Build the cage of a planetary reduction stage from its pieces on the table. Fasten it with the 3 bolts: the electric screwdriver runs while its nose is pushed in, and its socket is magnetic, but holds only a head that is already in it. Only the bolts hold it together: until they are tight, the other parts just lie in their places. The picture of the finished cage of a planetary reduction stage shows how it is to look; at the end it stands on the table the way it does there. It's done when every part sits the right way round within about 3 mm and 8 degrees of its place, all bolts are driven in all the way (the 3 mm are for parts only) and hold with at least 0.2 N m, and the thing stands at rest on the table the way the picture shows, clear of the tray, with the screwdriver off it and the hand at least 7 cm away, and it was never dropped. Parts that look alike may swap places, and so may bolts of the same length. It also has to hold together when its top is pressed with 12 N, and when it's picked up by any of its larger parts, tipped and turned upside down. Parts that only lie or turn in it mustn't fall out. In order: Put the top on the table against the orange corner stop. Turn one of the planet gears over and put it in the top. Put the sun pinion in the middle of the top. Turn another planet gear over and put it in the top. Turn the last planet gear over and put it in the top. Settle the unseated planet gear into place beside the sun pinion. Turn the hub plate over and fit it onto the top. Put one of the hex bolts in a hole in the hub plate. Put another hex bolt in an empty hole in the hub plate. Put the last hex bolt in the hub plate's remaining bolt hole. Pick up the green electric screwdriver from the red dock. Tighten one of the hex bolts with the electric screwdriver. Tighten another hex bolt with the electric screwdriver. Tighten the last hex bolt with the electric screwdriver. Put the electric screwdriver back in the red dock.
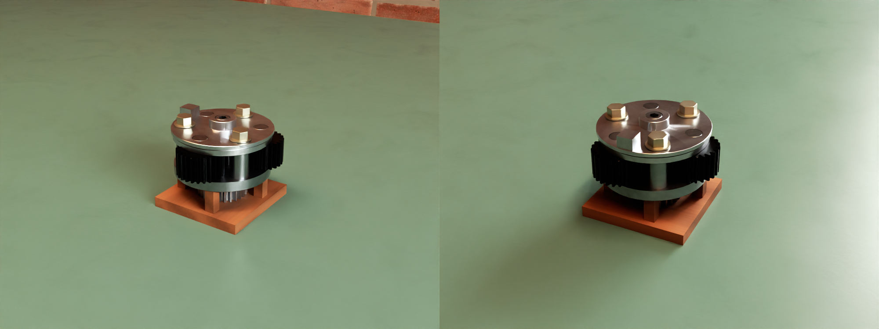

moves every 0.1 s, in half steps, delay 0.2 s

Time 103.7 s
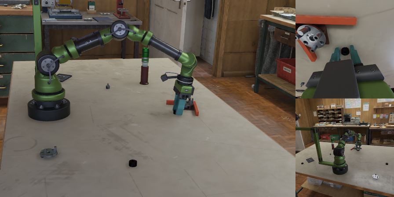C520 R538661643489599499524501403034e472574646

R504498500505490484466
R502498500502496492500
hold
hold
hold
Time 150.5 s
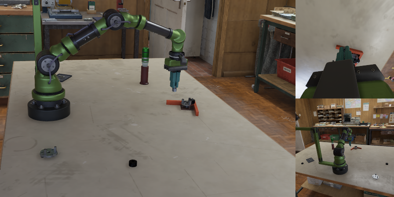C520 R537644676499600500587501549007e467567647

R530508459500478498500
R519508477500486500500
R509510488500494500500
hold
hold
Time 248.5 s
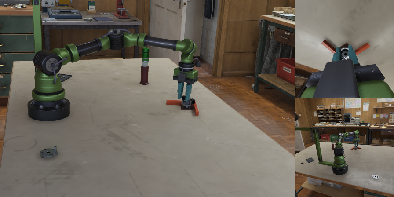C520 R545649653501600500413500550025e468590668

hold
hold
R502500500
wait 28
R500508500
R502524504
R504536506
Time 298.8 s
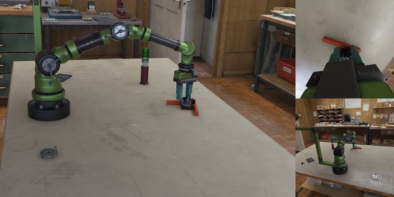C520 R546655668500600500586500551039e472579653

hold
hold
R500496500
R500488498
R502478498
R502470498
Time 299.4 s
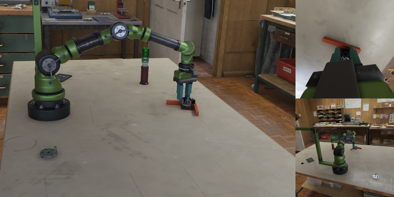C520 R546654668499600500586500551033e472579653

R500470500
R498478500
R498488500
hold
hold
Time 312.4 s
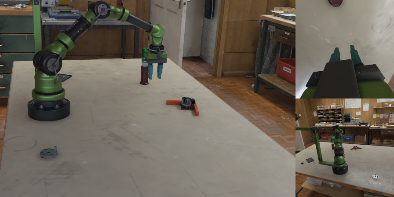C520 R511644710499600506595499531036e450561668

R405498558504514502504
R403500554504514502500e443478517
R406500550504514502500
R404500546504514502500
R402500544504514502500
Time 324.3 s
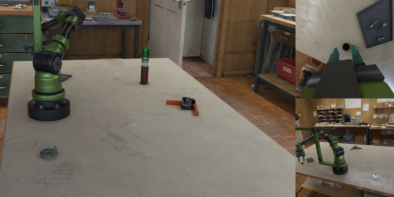C520 R364655750489599506584512448042e420572694

R498504498469510531500
R498502498469510529500
R496502498469510529500
R498502498467510527500
R500504498465512524500
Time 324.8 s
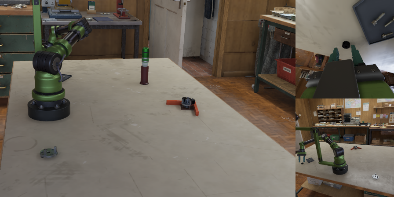C520 R363656750461590481574518435042e427585698

R500502498463512522500
R502502500463512520500
R502500500467512515500
R500500498471512511500
R500504500480510505500
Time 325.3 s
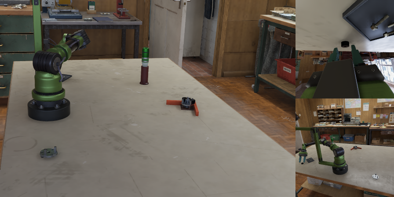C520 R363656750440569460563508422042e425599701

R498506500488506501500
R496510498494502502500
R496514496
R496512498500500500500
R496506498
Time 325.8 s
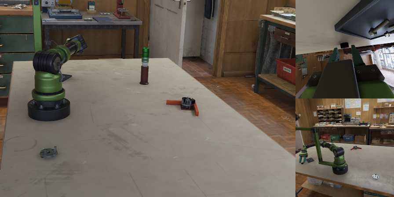C520 R363658749435561454558500418042e421605703

R498502500
R500500500500500500497
hold
R500500500
R500500502500500500497
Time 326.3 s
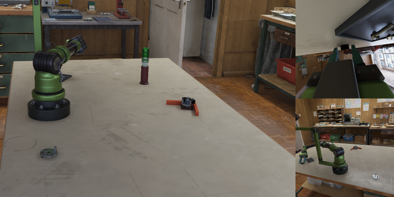C520 R362659749435561454558500418041e421606703

hold
R500500500500500500497
hold
R500500500500500500497
hold
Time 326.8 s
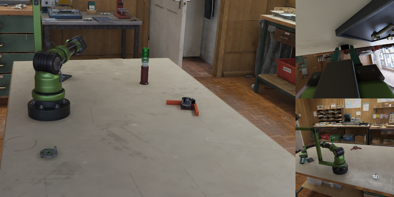C520 R362659749435561454558500418032e421606703

R500500500500500500497
hold
R500500500500500500497
hold
R500500500500500500497
hold
R500500500500500500497
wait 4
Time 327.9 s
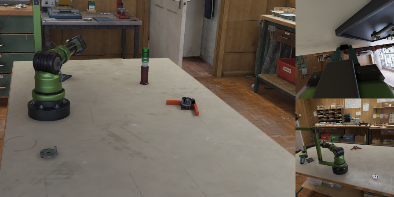C520 R362659749435561454558500418025e421606703

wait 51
R500492500
R500480500
R512466499500502496500e518478495
R528458493500502490500
R555462486503504484500
R579476478505506476500
R597488472507508470500
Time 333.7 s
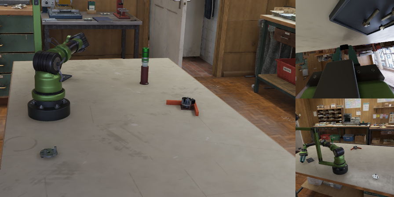C520 R366651748438564455557497418025e427598701

R604498469508506466500e564438455
R606504465510506462500
R604506461514506461500
R602504455516506459500
R600504451518504459500e533428431
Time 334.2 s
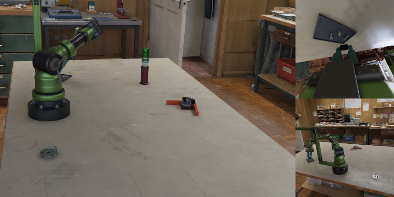C520 R390650741455581464550489414025e441584691

R595504446520504459500
R589502444520504459500
R585500440520504459500
R583498436522506459500e490428421
R579498430524508459500
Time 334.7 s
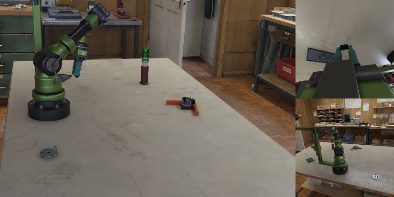C520 R416651727488597481540488409025e449563672

R573500425524508461500
R564502425522508465500
R553506428519508469500e454452446
R539514442515508477500
R522524459511506484500
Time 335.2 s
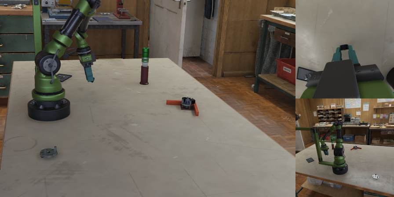C520 R436651708523597502531495405025e441544651

R511532476506504492500
R504534490
R500528498
R498518500
R500510500
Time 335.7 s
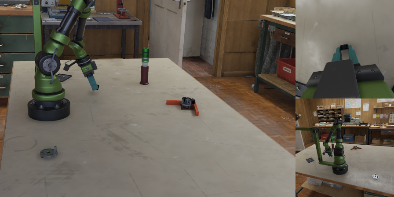C520 R442658698536593510526500403025e438542650

R500504500500500500507
hold
hold
hold
hold
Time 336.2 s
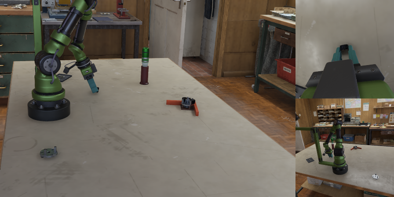C520 R442660698536593510526500403025e439543652

hold
hold
hold
hold
hold
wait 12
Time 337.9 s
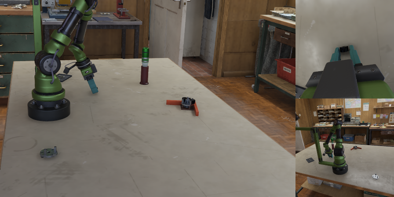C520 R442661698536593510526500403032e440544652

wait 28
R500500500498500504500
R500500500496500510500
R498500500495500520500
R496500498493500530500
R498498498490500538500
R498496500488500543500e568538461
R498496500486500545500
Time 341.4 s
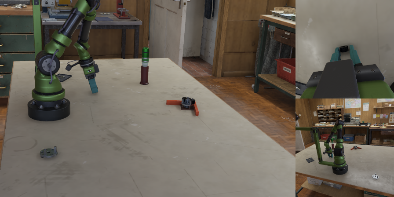C520 R442660698523597506526500403032e444545648

R496496498488500547500
R496496498488498547500
R498498500488498547500
R500498502488500545500e554570492
R500498500488500545500
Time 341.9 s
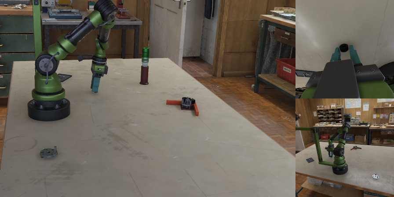C520 R441659698480598495526500403032e462557639

R500496498486498545500
R500496498486500545500
R500496500488500545500
R500496500488500545500
R502496500488500545500e521572519
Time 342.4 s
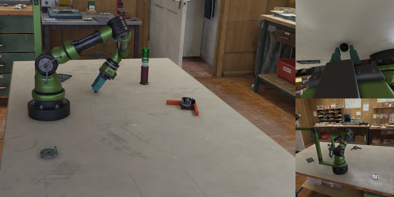C520 R441658698441579484526500403032e473574639

R502496500488500545500
R502496502488500541500
R500498502490500534500
R500500500493500524500
R500498500495500516500
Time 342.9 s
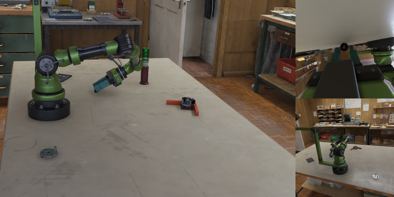C520 R441656699414547478526500403032e478592645

R500498500498498510500
R500500500498498506468
hold
hold
hold
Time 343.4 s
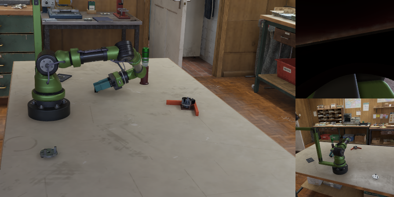C520 R442656699409533475526500404032e479598648

hold
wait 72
R500490500
R500478500
R512464501508498498500
R526456501520496497500e501476482
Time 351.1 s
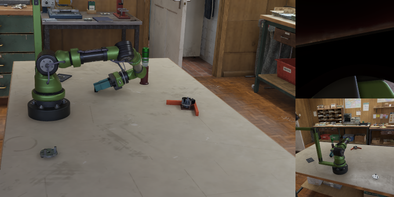C520 R442656699409533475526500404025e479598648

R544462502530492493500
R560476505539488490500
R574488503541488486500
R582496500541490482500
R588500494537492476500
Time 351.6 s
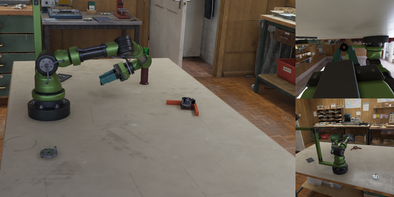C520 R450647699412542478532519407025e478592644

R593502490531494469500e501482474
R595504484528496465500
R595506480526498463500
R595504476524500463500
R595504472522500463500
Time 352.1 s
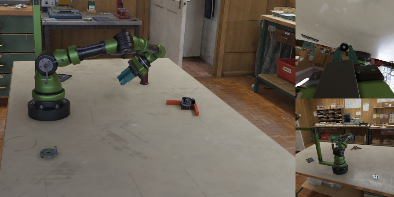C520 R474647697427567490546538419025e478587639

R596502468522498461500e498482450
R592502464520498459500
R592504460520496459500
R592504454520496459500
R593502446520494459500e491494434
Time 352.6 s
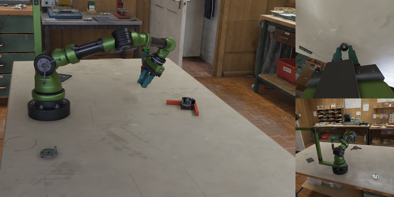C520 R500648689455589506560535428025e477581627

R593498438518492459500
R589500432516488461500
R585500428514486463500e487506435
R579500428512486466500
R573500427507486468500
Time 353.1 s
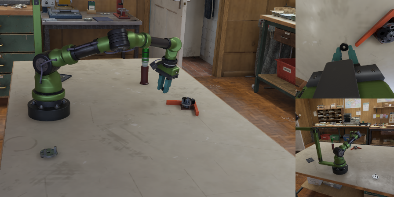C520 R524648674490597521575521438025e474579610

R561502437505488472500
R549504446505490478500e492520462
R534506464503492486500
R519510479500496492500
R506508492
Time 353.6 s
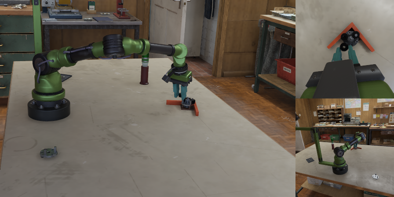C520 R543649655514595529586503449025e471584596

hold
hold
hold
hold
hold
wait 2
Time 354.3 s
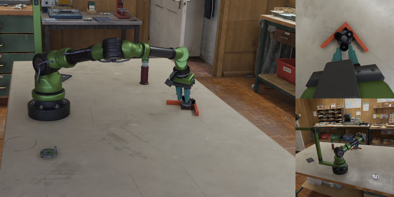C520 R545650654516594529587501450025e471584595

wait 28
R502502500
R504510500
R508518502502498500500e506502510
R508518500
R504510500
hold
hold
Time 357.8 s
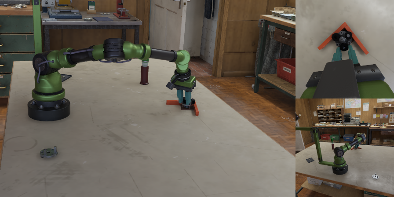C520 R546654654516594530587501451025e472585597

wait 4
R500502500
R502508502e502494508
R504516504
R504514504
hold
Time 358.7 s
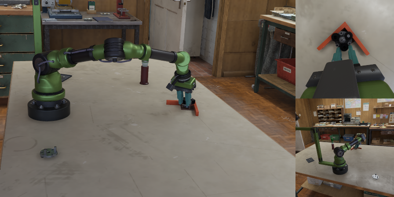C520 R546655654515594530587501451025e472585597

hold
hold
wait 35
R500504500
R498500498
R498498496
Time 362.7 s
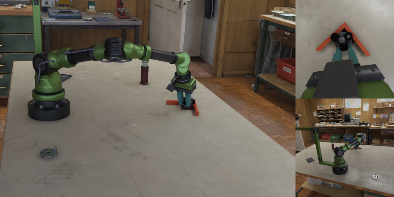C520 R547656655516594530587501451025e473585598

hold
hold
R500498500
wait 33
R500500500500500500515
R500500500500500500508
hold
hold
hold
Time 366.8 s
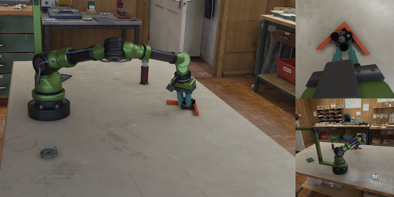C520 R546656654516594530587501451025e472585598

hold
R500498500
R500490500
R500480500
R502466504498500500500
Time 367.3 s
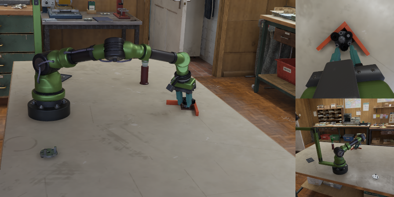C520 R546655654516594530587501451033e472585598

R504460508494500504500
R509464518486500507500
R515472527479500511500
R519476533477500513500
R517480531479500513500
